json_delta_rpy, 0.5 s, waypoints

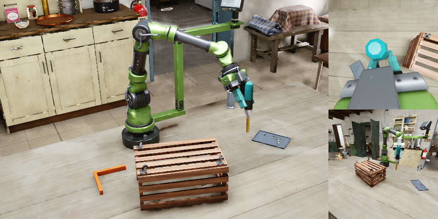R 385 288 283, 61 13 -78, 21 -98 0, 29. Camera 1514 -548 981, -81 36 -46, 42 90 -4

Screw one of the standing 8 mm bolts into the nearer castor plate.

{"arm": {"position": {"x": 61.1, "y": -100.8, "z": 12.6}, "rotation": {"roll": -0.3, "pitch": 0.7, "yaw": -36.2}, "grip": 0.00}}
